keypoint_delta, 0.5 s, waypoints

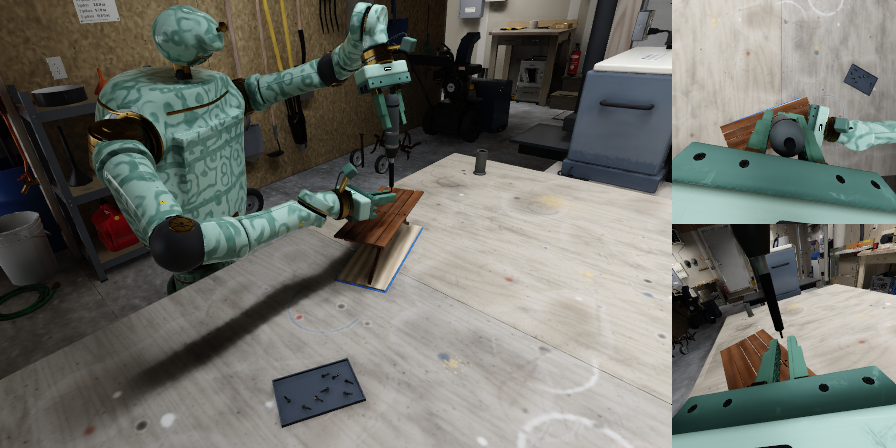R 100 410 865, 84 16 52, 53 -1 -85, 12. L 112 230 865, 21 91 -34, -85 0 -53, 31. Base. Camera 601, -3 48 87, 100 6 0

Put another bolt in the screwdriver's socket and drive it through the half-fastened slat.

R500500500 L499491500527499517474499484
